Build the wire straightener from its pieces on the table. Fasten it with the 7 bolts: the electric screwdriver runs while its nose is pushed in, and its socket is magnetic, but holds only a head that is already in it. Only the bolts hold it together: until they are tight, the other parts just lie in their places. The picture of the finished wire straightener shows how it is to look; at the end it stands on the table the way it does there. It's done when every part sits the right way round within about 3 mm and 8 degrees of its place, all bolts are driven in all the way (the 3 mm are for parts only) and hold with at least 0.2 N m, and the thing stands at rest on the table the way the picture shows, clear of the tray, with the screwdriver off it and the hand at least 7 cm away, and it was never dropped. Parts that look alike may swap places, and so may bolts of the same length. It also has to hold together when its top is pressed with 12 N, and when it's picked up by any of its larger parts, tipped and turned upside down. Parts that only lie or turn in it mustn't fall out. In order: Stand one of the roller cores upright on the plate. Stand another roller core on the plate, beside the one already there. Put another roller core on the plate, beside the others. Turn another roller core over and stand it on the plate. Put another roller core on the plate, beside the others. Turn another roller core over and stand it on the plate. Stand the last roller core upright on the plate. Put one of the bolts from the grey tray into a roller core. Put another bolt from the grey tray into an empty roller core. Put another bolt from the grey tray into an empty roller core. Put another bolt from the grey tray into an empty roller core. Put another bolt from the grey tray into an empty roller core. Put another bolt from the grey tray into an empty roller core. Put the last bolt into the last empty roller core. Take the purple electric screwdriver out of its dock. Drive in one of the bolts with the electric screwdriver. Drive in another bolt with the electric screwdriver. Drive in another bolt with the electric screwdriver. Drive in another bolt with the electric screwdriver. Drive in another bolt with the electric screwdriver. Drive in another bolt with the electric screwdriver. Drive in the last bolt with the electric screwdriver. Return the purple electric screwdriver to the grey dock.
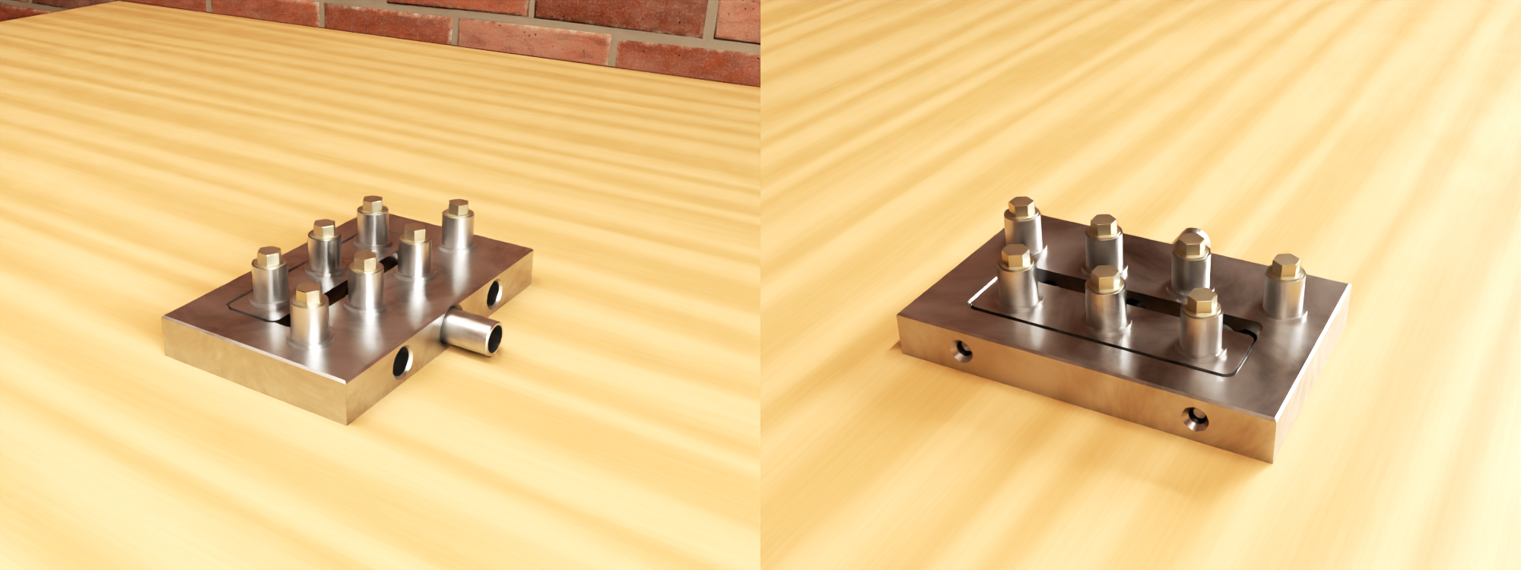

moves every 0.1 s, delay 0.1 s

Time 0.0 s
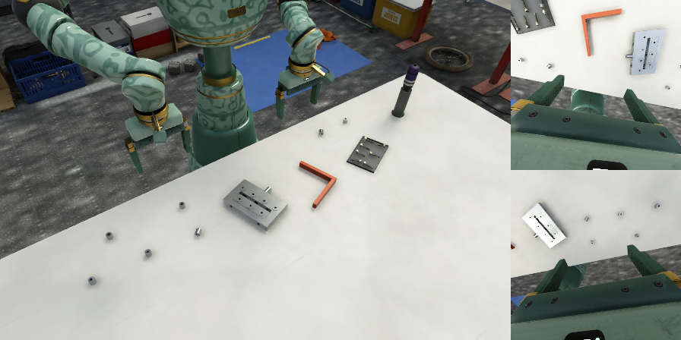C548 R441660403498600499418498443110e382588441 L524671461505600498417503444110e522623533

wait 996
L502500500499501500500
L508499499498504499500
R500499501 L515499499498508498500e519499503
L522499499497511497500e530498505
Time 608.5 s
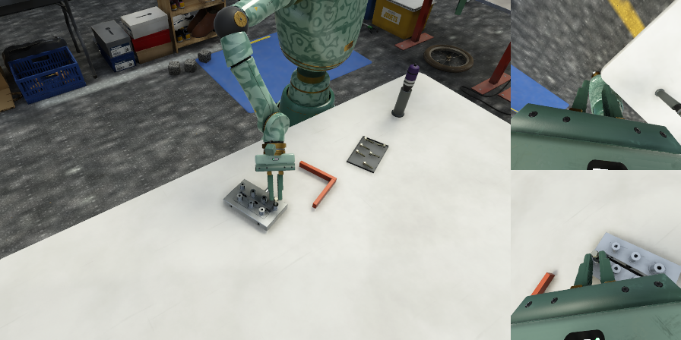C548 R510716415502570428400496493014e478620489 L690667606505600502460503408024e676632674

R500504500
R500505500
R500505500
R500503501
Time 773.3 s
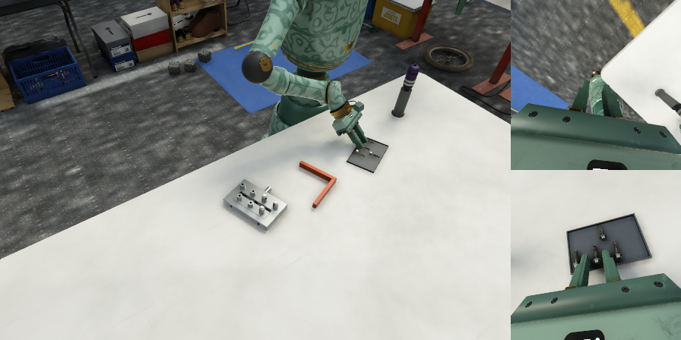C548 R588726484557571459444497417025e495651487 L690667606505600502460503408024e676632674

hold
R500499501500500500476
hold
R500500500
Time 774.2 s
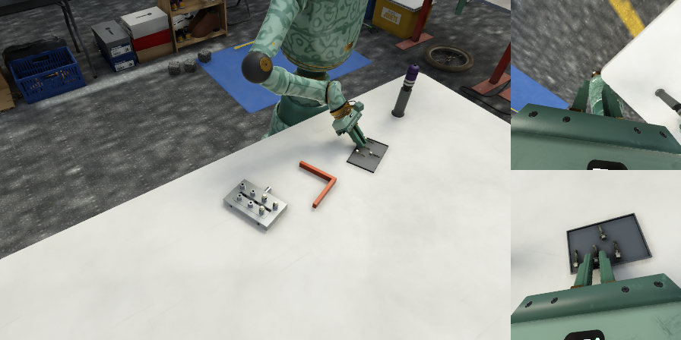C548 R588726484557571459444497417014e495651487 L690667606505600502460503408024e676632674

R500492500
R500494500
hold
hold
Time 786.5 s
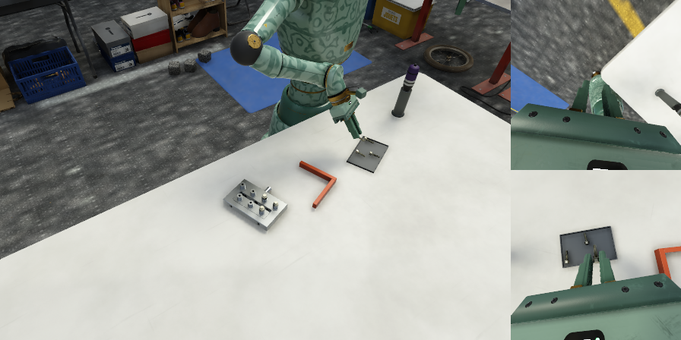C548 R577708476545581462450487414014e488634484 L690667606505600502460503408024e676632674

R463488475501495517500
R462489474501494517500
R462491473501494518500
R462493473502494518500
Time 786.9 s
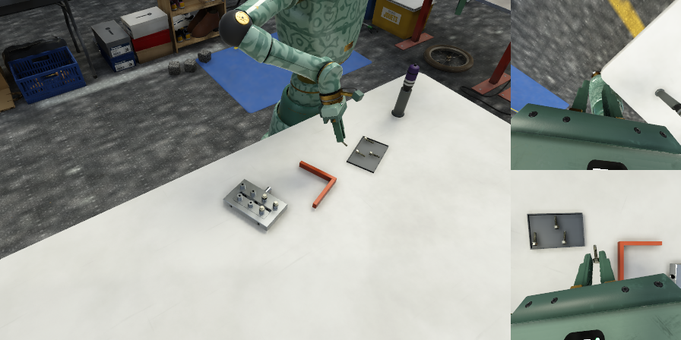C548 R560703465526590466463477410014e481621486 L690667606505600502460503408024e676632674

R463493473503494517500
R462495473503494517500
R462496474503494517500
R462497474503494517500
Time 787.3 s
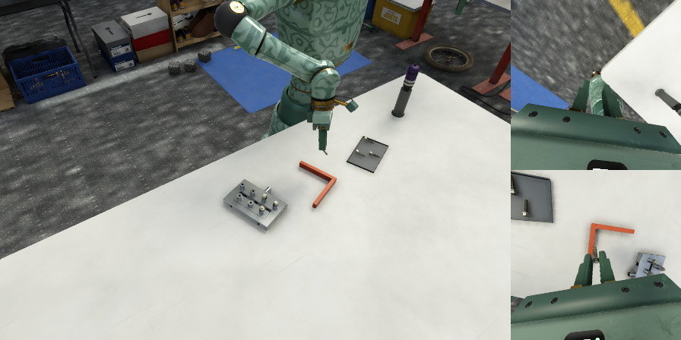C548 R544701454505596471478473406014e478616488 L690667606505600502460503408024e676632674

R463499473503494517500
R463500473504494517500
R462500474505494517500
R462501474505494517500
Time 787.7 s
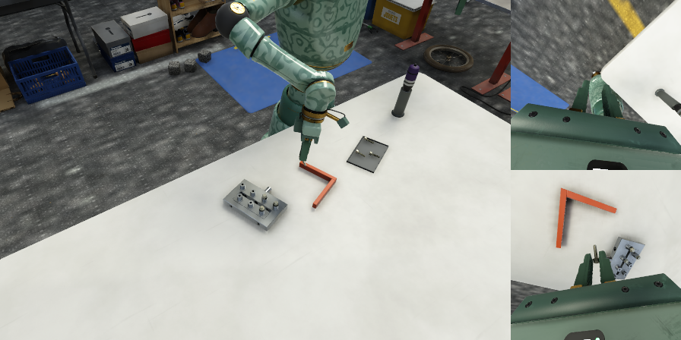C548 R527700442484596477494476403014e479617488 L690667606505600502460503408024e676632674

R463502473505493517500
R462503473505494517500
R462504473506494516500
R462506474506494516500
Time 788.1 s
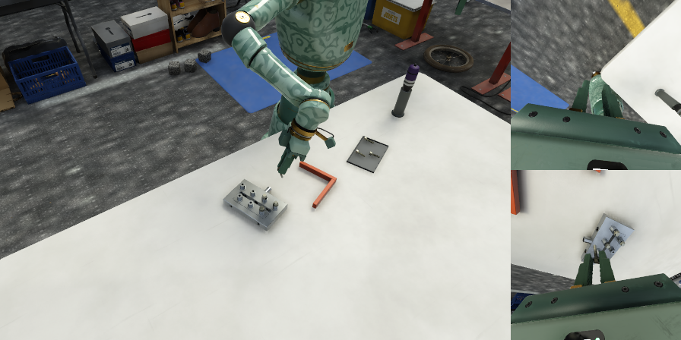C548 R510701431462591484508486401014e483621485 L690667606505600502460503408024e676632674

R463508474506494516500e519516491
R466513476506495515500
R471517479505495513500
R481518487503497509500
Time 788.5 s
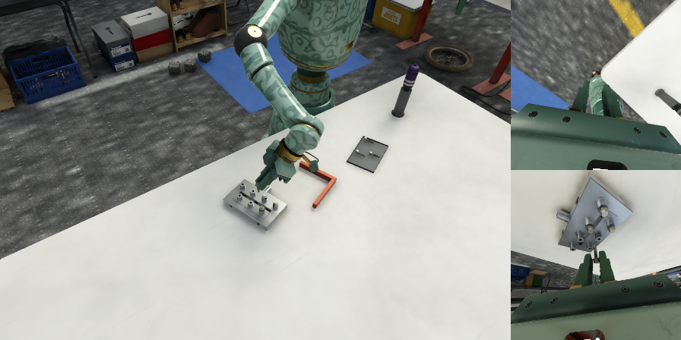C548 R494706420445583490518500402014e491629481 L690667606505600502460503409024e676631674

R492513495
R498509499499499501500
R500505500
R500503500
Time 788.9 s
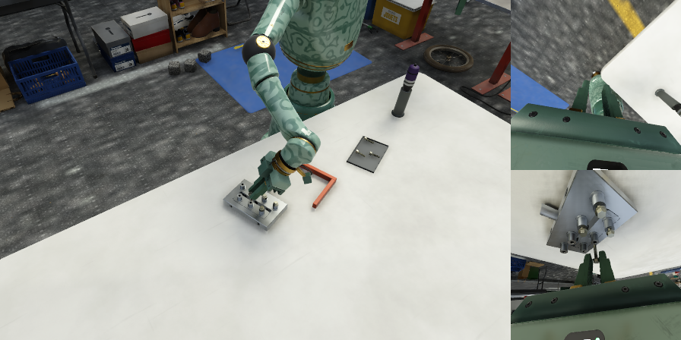C548 R491711418440580490520503402014e496635480 L690667606505600502460503409024e676631674

hold
R500501500
R500500500
hold
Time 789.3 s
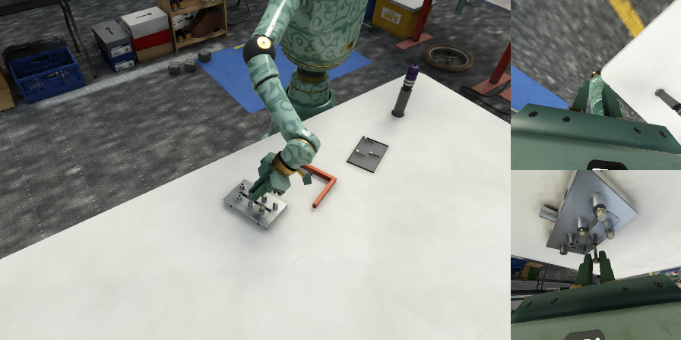C548 R491712417440580490520502402014e497635480 L690667606505600502460503408024e676631674

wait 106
R499500500
R499501500
hold
R500502500
R500503500
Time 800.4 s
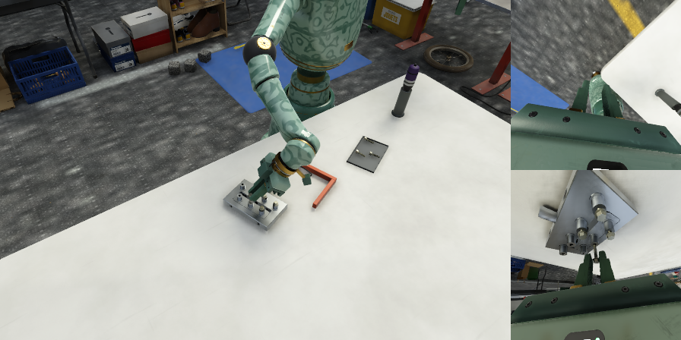C548 R491712417440580490520502402014e497636480 L690667606505600502460503408024e676631674

R500504501
R499504501
R499504500
R500505500
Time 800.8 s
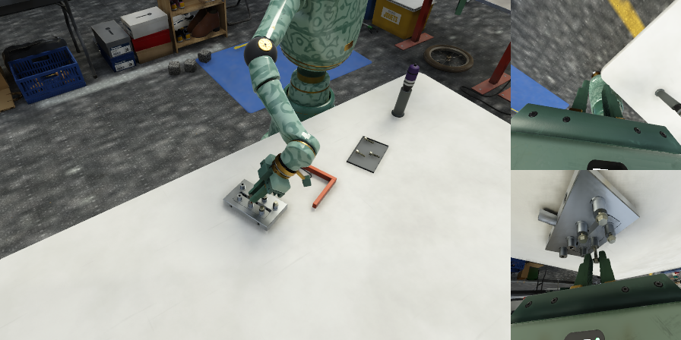C548 R491714417440580490520502402014e498637480 L690667606505600502460503408024e676631674

R500505500
R500505500
R500505501
R500504501
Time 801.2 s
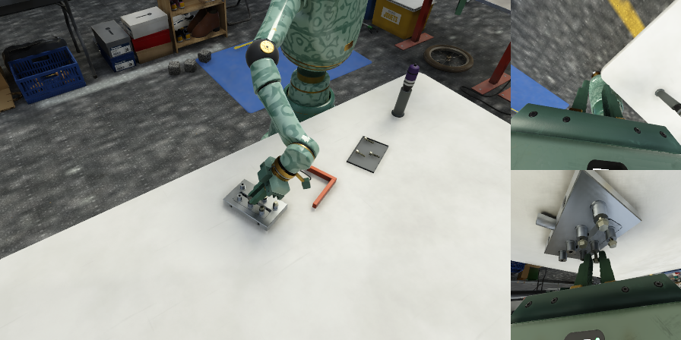C548 R491717417440580490520502402014e499638480 L690667606505600502460503408024e676631674

R500503500
R500503500
hold
R500501500
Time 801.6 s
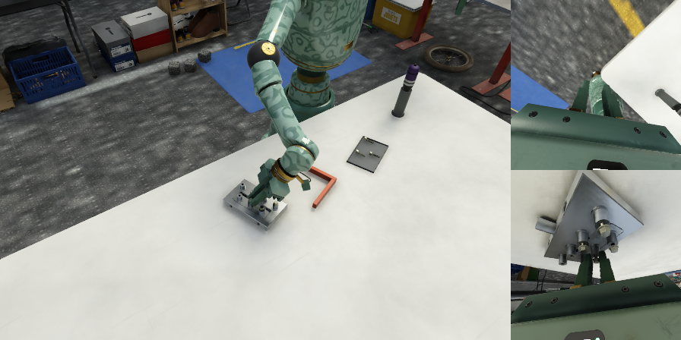C548 R491718417440580490520502402014e500639480 L690667606505600502460503408024e676631674

hold
hold
R500500500
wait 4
Re496512505
hold
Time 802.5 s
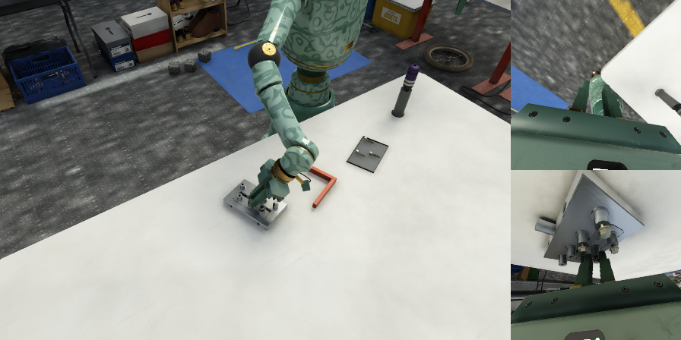C548 R491719417440580490520502402014e500640480 L690667606505600502460503408024e676631674

hold
hold
hold
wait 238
R500500500500500500515
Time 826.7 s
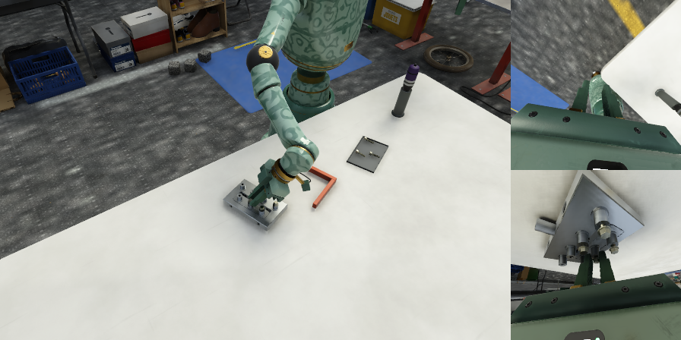C548 R491719417440580490520502402014e499643481 L690667606505600502460503408024e676632674

R500500500500500500511
hold
R499494500
R500485501
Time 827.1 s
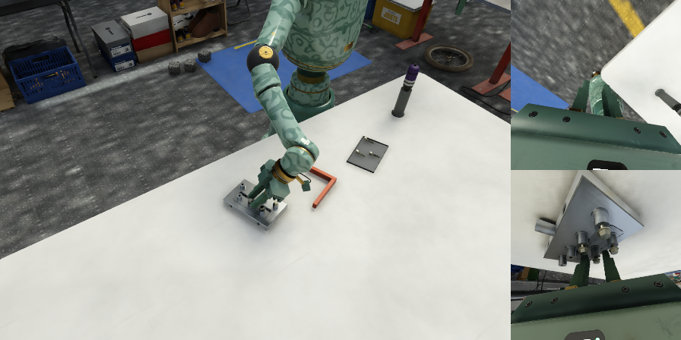C548 R491719417440579490520502402025e499643481 L690667606505600502460503408024e676632674

R507479505498501497500
R516476511496503493500
R524478516494504489500
R529485520493505487500
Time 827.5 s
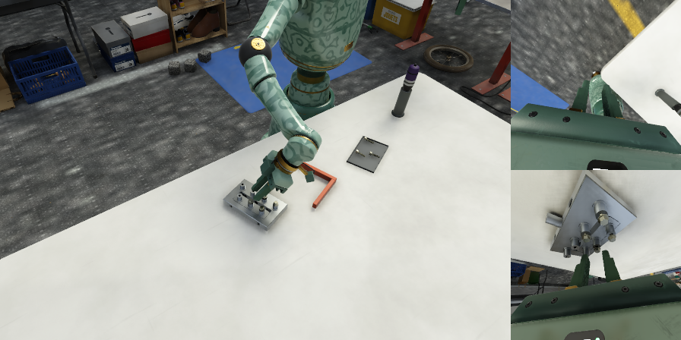C548 R494711420444582488518498402025e493636482 L690667606505600502460503408024e676632674

R532491522493506486500
R533494522493507485500
R533496522494507484500
R533497523494507484500
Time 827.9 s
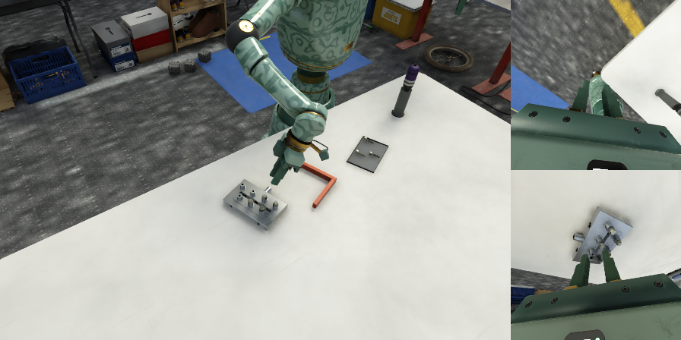C548 R508706428461590481508483402025e484626484 L690667606505600502460503408024e676632674

R533498523494507485500
R533498523495507485500
R534498523496506484500
R534499523495506484500
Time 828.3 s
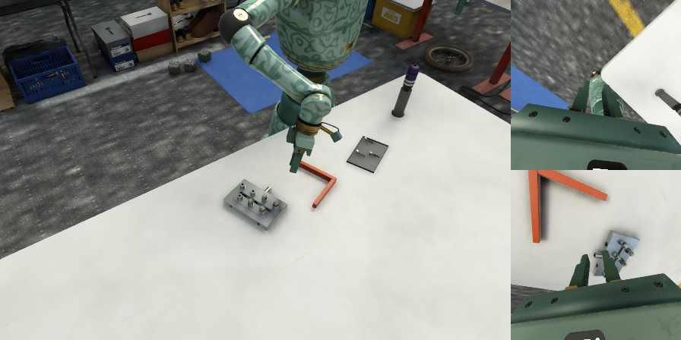C548 R523705438479595475493474404025e481619486 L690667606505600502460503408024e676632674

R533501523496507484500
R533501523496507483500
R533502522496506483500
R533502522497506484500
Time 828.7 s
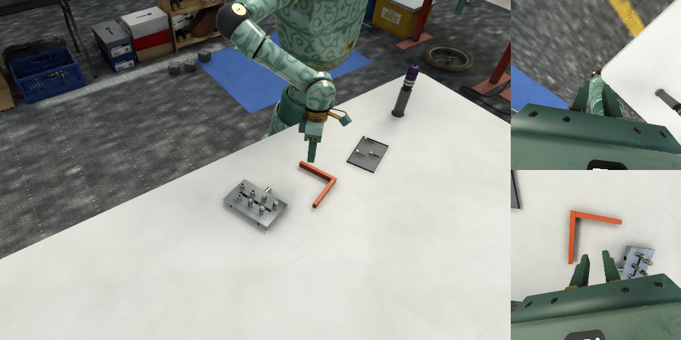C548 R538705448500595469477470407025e479616487 L690667606505600502460503408024e676632674

R533503522498506484500
R533504522498506484500
R533504522498506483500
R533505521498506483500
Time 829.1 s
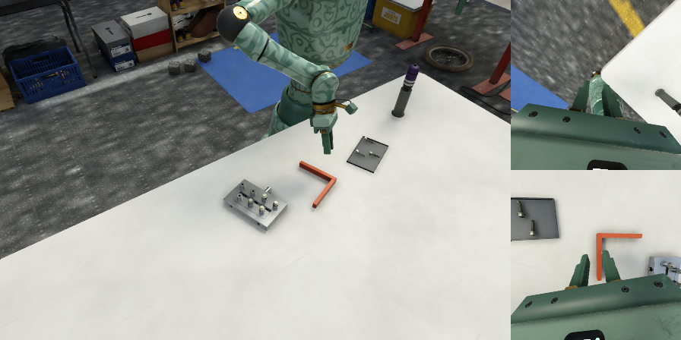C548 R553706457519591464461474412025e480619487 L690667606505600502460503408024e676632674

R533507522499506483500
R533509522499505483500
R533512521499505484500
R532514521499505484500
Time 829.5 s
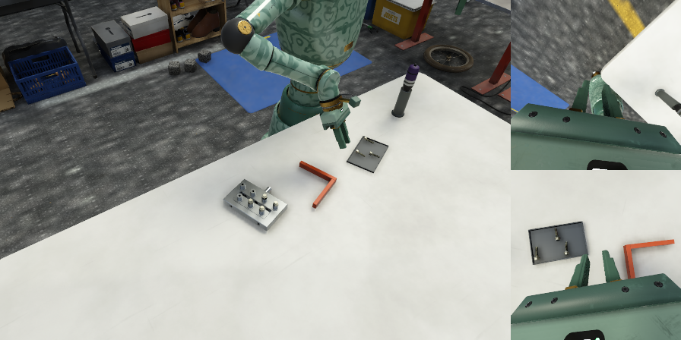C548 R568709467538583460448484416025e483628486 L690667606505600502460503408024e676632674

R529519519500505485500
R524524516500504487500e512535506
R515523510500502491500
R506518504
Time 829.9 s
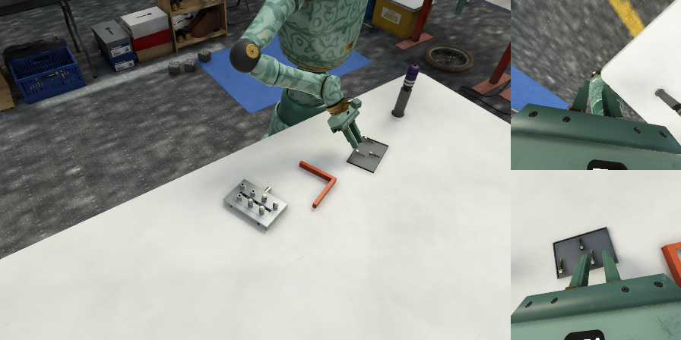C548 R582718475552573456439496421025e488644488 L690667606505600502460503408024e676632674

R501512501
hold
hold
hold
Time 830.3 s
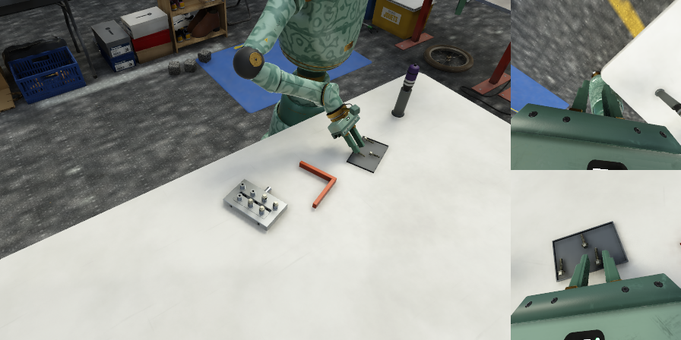C548 R583723476555571456439498421025e489648489 L690667606505600502460503408024e676632674

hold
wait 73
R500504501
R500507501
R499507500
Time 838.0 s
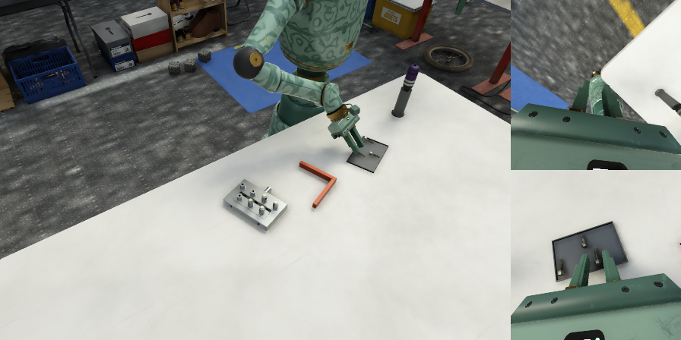C548 R583724476555571456439498421025e489649489 L690667606505600502460503408024e676632674

R499506500
hold
hold
R500500500500500500476
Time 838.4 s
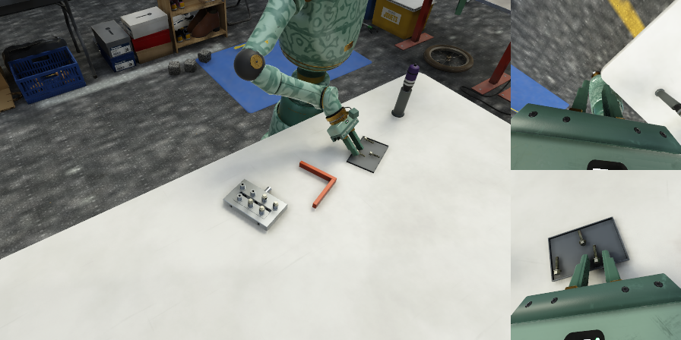C548 R583726476555571456439498421025e490650490 L690667606505600502460503408024e676632674

hold
hold
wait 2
R500497500
R500494501
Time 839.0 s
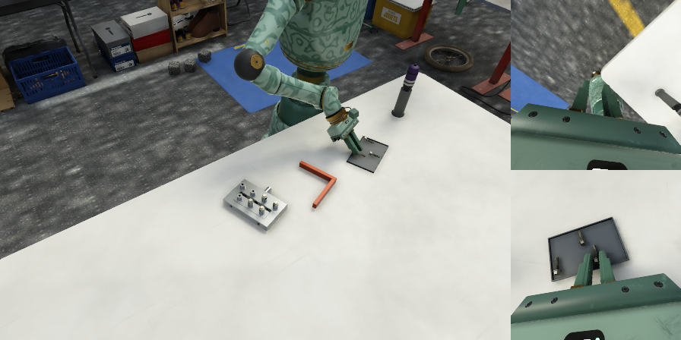C548 R583726476555571456439498421014e490650490 L690667606505600502460503408024e676632674

R500492500
R500492500
R500494500
hold
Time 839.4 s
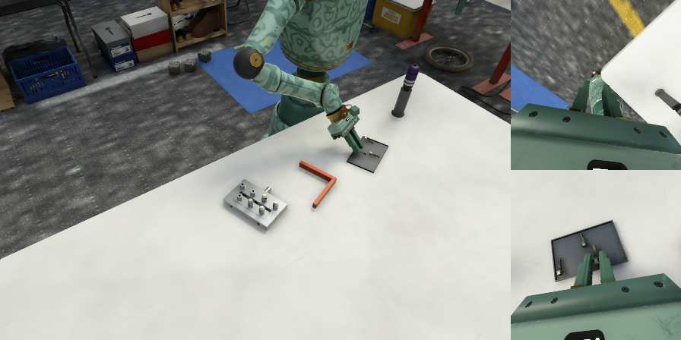C548 R583724476555571456439498421014e489649489 L690667606505600502460503408024e676632674

hold
hold
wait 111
R499498500
R498490500
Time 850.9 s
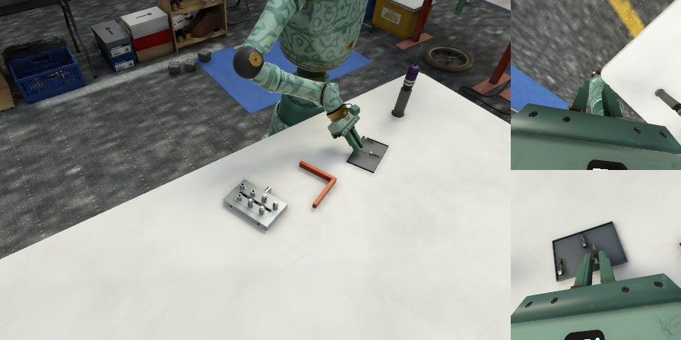C548 R583723476555571456439498421014e489648489 L690667606505600502460503408024e676632674

R496480498500500502500
R487472492501499507500
R476469486503497512500
R467473482504496515500
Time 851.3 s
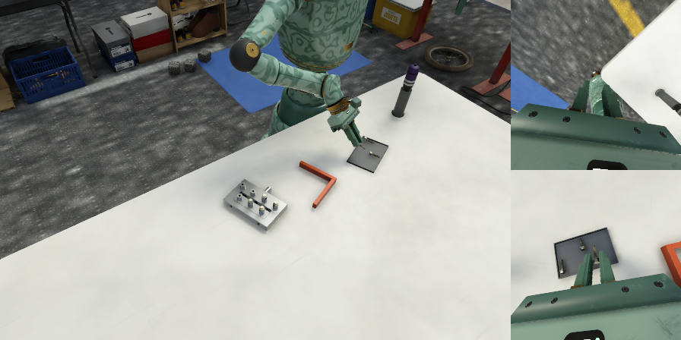C548 R579714474550576457440494420014e487641487 L690667606505600502460503408024e676632674

R462478480504497517500
R462484480505497518500
R462487479505496518500
R462490478505496518500
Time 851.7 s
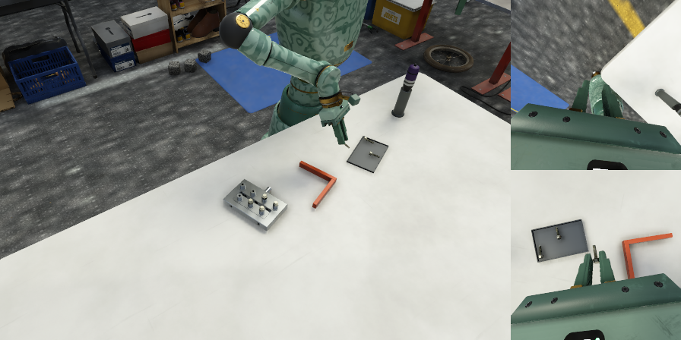C548 R563705465531588465447485416014e481623486 L690667606505600502460503408024e676632674

R462492478505496518500
R462494480506495517500
R461495480506495517500
R461496479506496517500
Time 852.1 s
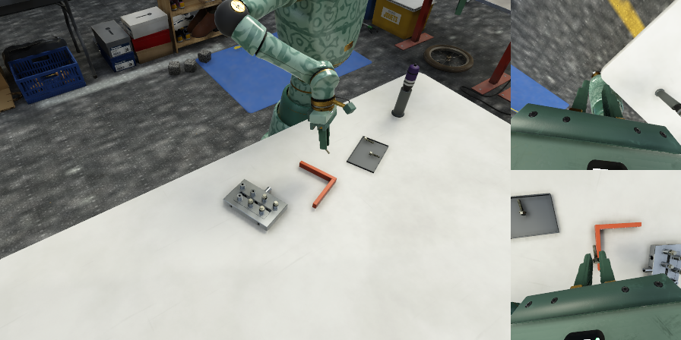C548 R546702456509596474458480411014e479615488 L690667606505600502460503409024e676632674

R461496479507496517500
R461498479507495517500
R462499479507495517500
R462500479508496517500
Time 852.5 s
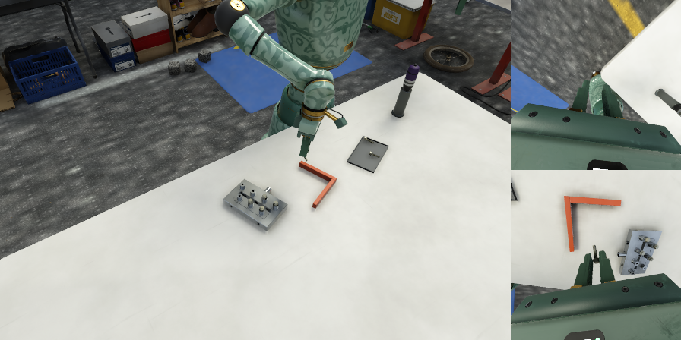C548 R528701447486598484470481407014e479614488 L690667606505600502460503408024e676632674

R462501479508496517500
R462503479508495517500
R462505479508495516500
R462507478508496516500
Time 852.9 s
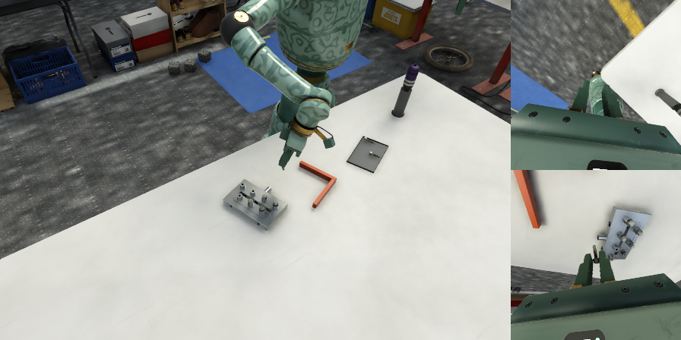C548 R512701438464593495481488403014e482621486 L690667606505600502460503408024e676632674

R462509479508496516500
R465513481508496515500
R470518485507497513500e523524494
R482517491504498509500
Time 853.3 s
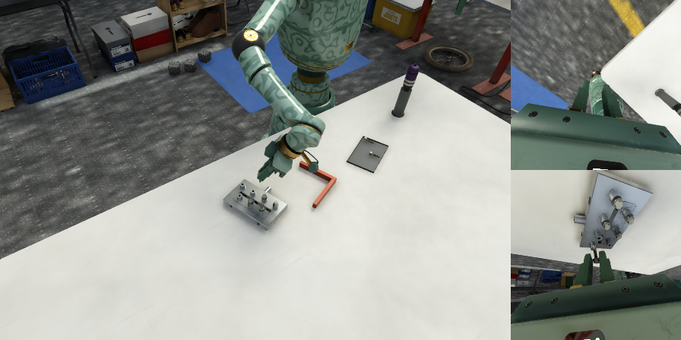C548 R496706430445583505487498401014e489633483 L690667606505600502460503409024e676632674

R494512496
R499508500
R500505501
R500503500
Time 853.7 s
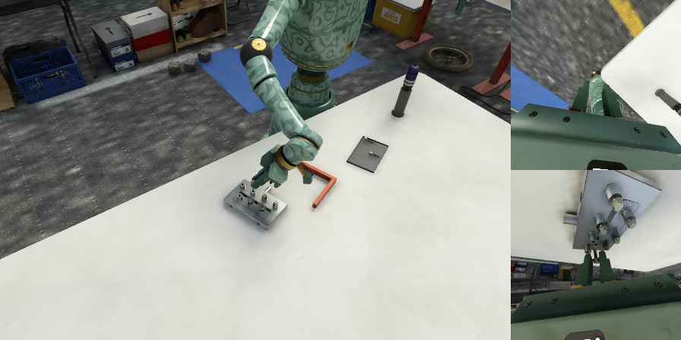C548 R493711428440580506489499401014e495638482 L690667606505600502460503408024e676632674

R500502500
hold
R500500500
hold
hold
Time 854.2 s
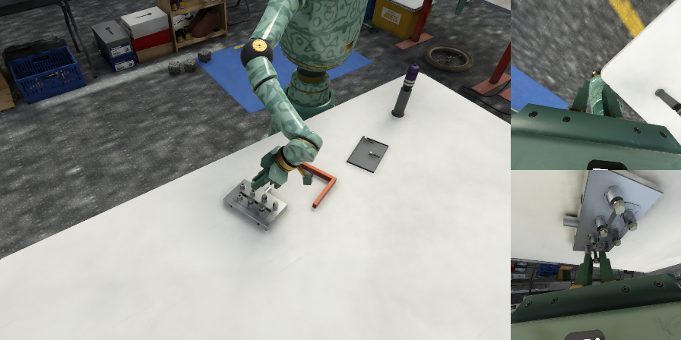C548 R493712428440580506489499401014e495638482 L690667606505600502460503408024e676631674

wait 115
R499500500
hold
R499501500
hold
R500502501
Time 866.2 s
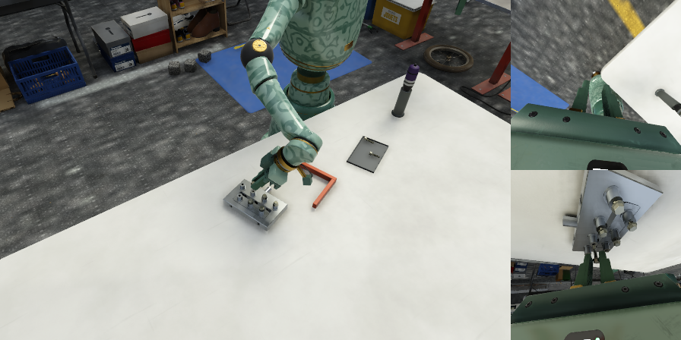C548 R493712428440580506489499401014e495639482 L690667606505600502460503408024e676631674

R500503501
R500504500
R500505500
R500505501
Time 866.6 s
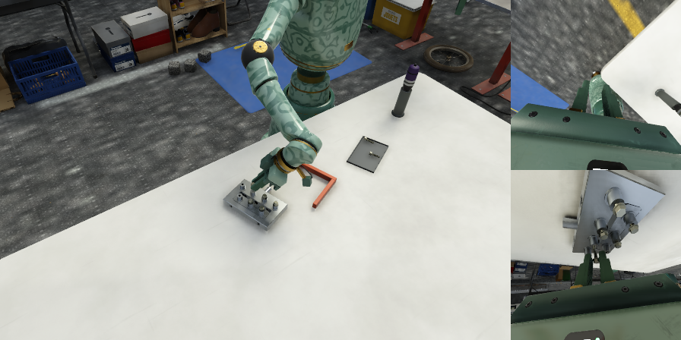C548 R493714428440580506489499401014e496639482 L690667606505600502460503408024e676631674

R500505501
R500505500
R500505500
R500504500
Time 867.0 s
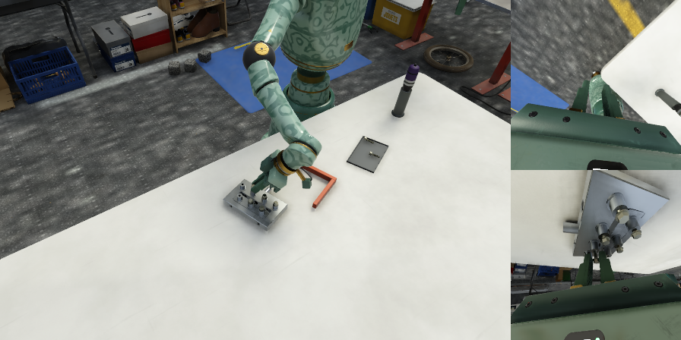C548 R493716428440580506489499401014e497641482 L690667606505600502460503408024e676631674

R500504501
R500504501
R500503500
hold
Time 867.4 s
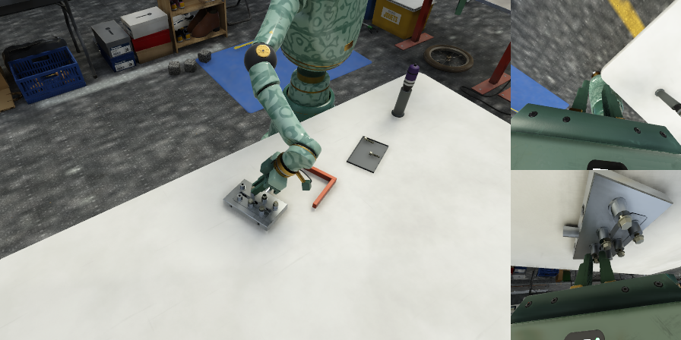C548 R493718428440580506489499401014e498642482 L690667606505600502460503408024e676631674

R500501500
hold
hold
hold
